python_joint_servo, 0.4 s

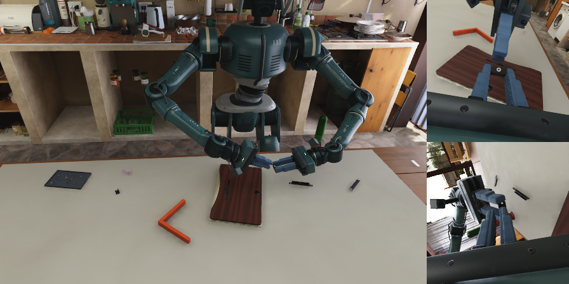R joints 65 41 -90 85 -34 40 1, 482 -27 913, 0 92 -40, 0 -40 -92, 8. L joints 53 36 -79 80 -32 44 -98, 479 10 895, 1 -96 -26, -100 0 0, 23. Torso joints 421. Base. Camera 1274 -316 1543, -83 10 -55, 10 99 2
right.servo_j([1.136, 0.708, -1.572, 1.491, -0.598, 0.701, 0.011])
right.gripper.move(0.008)
left.servo_j([0.930, 0.636, -1.383, 1.391, -0.560, 0.760, -1.713])
left.gripper.move(0.023)
torso.move(0.421)
base.move(0.000, 0.000, 0.000)

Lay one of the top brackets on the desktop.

right.servo_j([1.126, 0.688, -1.577, 1.489, -0.606, 0.679, 0.012])
right.gripper.move(0.009)
left.gripper.move(0.017)
